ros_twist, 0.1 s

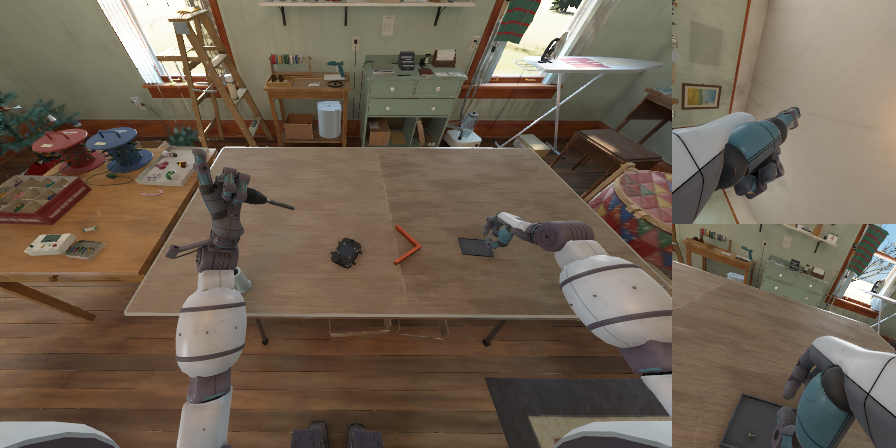R 655 -557 818, 12 21 -97, 97 -24 6, 4, tips 24 41 133, 27 76 135, 9 54 93. L 497 180 1219, -29 -64 71, -91 -4 -42, 0, tips 87 -116 98, 31 -46 91, 7 -42 81. Base. Head 0 50. Camera 161 0 1491, 64 0 -77, 0 -100 0

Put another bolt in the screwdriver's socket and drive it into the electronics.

right_twist: {linear: {x: -0.005, y: -0.091, z: -0.067}, angular: {x: -0.12, y: -0.09, z: -0.24}}
right_gripper: {position: 0.004}
right_thumb: {thumb_x: 0.000, thumb_y: 0.000, thumb_z: 0.000}
right_index: {index_x: 0.000, index_y: 0.000, index_z: 0.000}
right_middle: {middle_x: 0.000, middle_y: 0.000, middle_z: 0.000}
left_twist: {linear: {x: 0.000, y: 0.000, z: 0.000}, angular: {x: 0.00, y: 0.00, z: 0.00}}
left_gripper: {position: 0.000}
left_thumb: {thumb_x: 0.000, thumb_y: 0.000, thumb_z: 0.000}
left_index: {index_x: 0.000, index_y: 0.000, index_z: 0.000}
left_middle: {middle_x: 0.000, middle_y: 0.000, middle_z: 0.000}
cmd_vel: {linear: {x: 0.000, y: 0.000}, angular: {z: 0.00}}
head: {pan: 0.00, tilt: 0.00}
